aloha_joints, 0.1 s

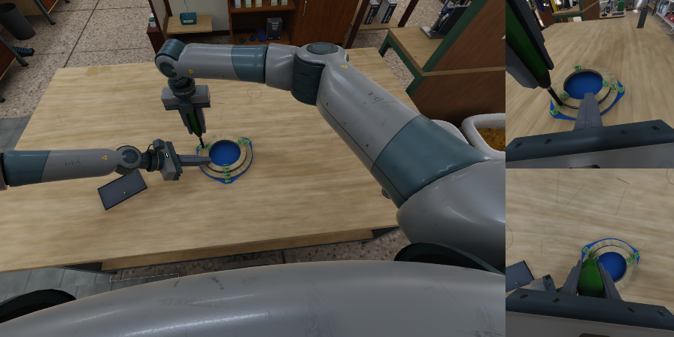R joints 78 -3 -91 68 -102 84 -108, 634 128 131, 2 1 -100, -1 -100 -1, 34. L joints 67 50 -112 103 -53 5 -67, 560 112 41, 28 -77 -57, -94 -34 0, 0. Torso joints 758. Camera 122 -5 707, 50 -6 -86, -11 -99 0
[1.177, 0.866, -1.955, 1.804, -0.926, 0.079, -1.174, 0.00, 1.368, -0.058, -1.594, 1.179, -1.780, 1.470, -1.886, 0.26, 0.758]

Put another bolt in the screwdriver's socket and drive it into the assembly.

[1.179, 0.864, -1.958, 1.803, -0.926, 0.079, -1.173, 0.00, 1.362, -0.057, -1.596, 1.178, -1.783, 1.463, -1.886, 0.18, 0.758]
